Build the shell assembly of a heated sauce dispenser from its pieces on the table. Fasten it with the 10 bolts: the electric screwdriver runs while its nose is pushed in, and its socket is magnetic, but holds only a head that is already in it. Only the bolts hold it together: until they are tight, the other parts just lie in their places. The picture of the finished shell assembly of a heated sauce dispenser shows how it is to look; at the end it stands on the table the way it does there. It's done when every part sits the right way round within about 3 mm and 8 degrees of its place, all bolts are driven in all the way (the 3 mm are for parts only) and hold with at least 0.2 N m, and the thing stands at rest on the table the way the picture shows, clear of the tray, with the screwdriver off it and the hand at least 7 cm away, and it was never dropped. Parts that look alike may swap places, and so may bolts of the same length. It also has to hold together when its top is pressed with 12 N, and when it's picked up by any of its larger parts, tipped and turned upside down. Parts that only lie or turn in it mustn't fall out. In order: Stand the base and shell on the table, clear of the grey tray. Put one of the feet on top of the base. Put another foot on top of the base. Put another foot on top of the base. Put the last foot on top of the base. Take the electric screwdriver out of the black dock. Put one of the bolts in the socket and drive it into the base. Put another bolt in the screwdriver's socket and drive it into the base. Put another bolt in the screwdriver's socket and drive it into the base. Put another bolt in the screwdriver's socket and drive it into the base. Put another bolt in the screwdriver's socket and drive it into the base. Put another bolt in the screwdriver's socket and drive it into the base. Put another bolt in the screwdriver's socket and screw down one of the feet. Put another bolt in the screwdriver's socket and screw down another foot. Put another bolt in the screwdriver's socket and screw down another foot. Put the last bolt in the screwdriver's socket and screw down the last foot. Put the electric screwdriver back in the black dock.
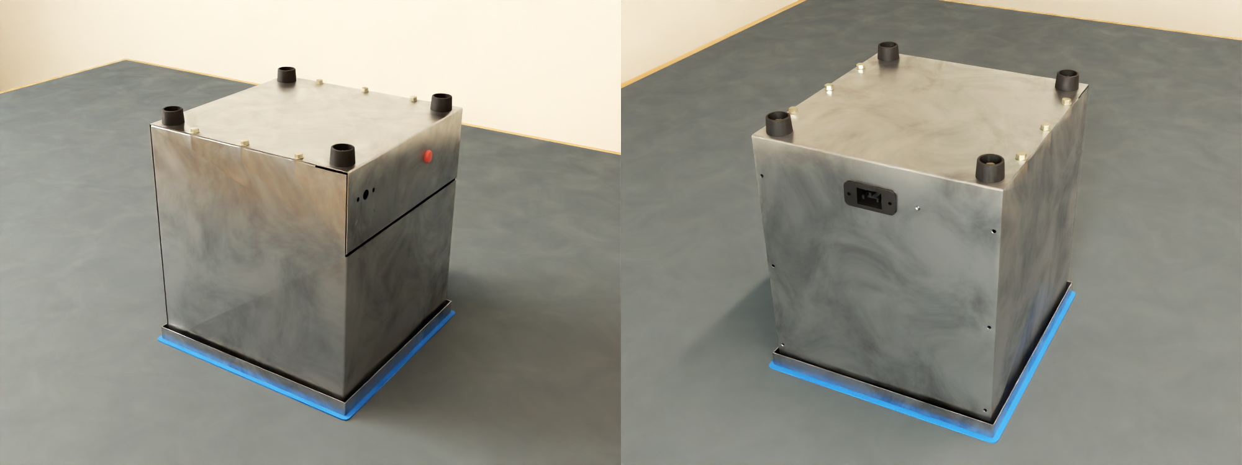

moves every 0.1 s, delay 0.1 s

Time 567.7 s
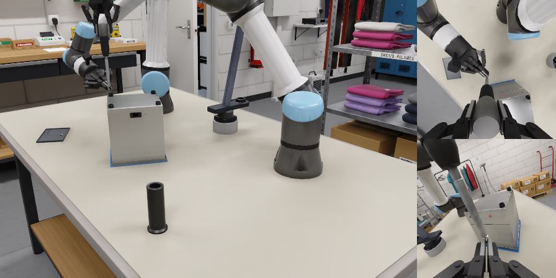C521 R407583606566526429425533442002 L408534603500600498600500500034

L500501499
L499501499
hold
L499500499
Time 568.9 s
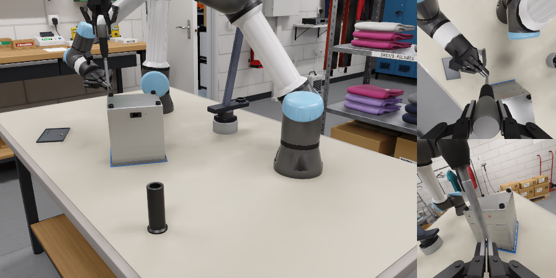C521 R407584606564527428423525441002 L407535603501600499600499500034

R499500499490499512500
R499500499491500512500 L500499500499501501500
R499500499494500507500 L500499501499506501500
R500500500498500503500 L500499501500511501500
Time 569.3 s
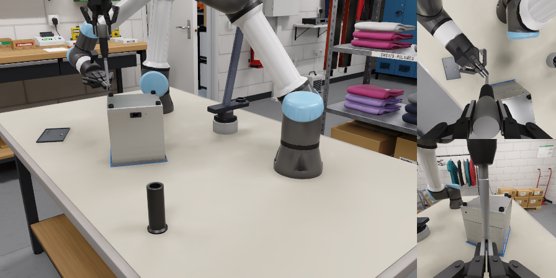C521 R407584605559528424421502439002 L407535603501600498600499499034

L500499501500513501500
L500499500500513501500
L500500500500514501500
L500500500500513501500
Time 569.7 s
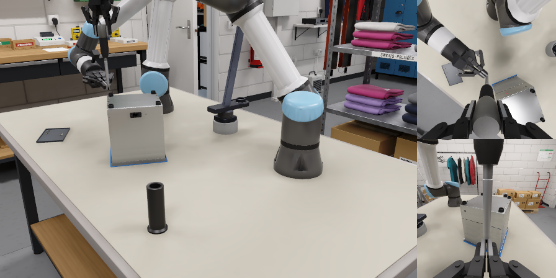C521 R406584605559528424421499439002 L407535603500600498598500481034

L499500500500508501500
L499499500500503501500
hold
hold
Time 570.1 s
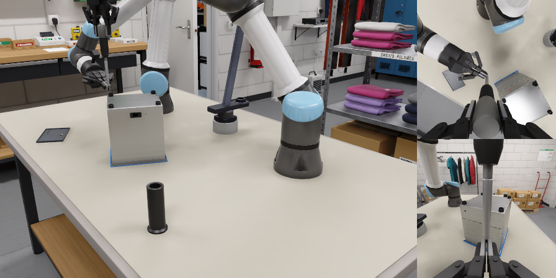C521 R407584605559528424421499439002 L407535603500600499595500469034

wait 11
R500500500500500500503
hold
hold
hold
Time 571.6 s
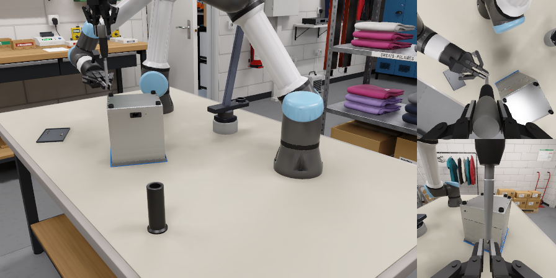C521 R407584605559528424421499439008 L407535603499600498595501469034

L501496500
L501491500
R499499502 L502488493
R496498506 L506489480
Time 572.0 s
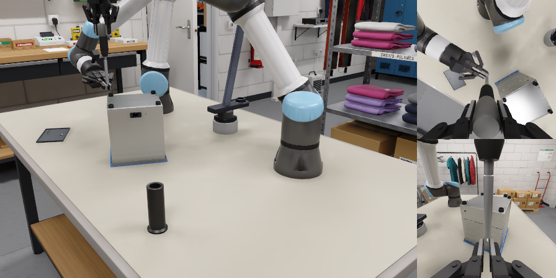C521 R407584605559528424421499439008 L407533603499600498595501469034

R491498510502499499500 L510492467
R485499513506498498500 L513494458
R481504511513496497500 L514497454
R481512504521493495500 L515497455
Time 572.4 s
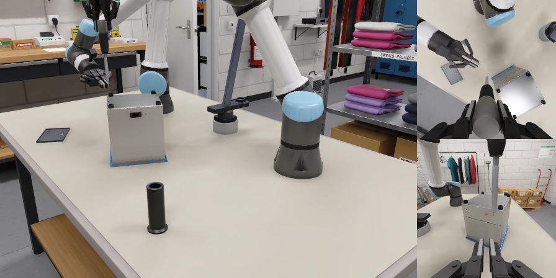C521 R403583609560530426422503438008 L411530590499600499595501469034

R481518499527492494500 L512500462
R479520497529492494500 L508504473
R478521497531493496500 L505507484
R478521497531495498500 L502505494
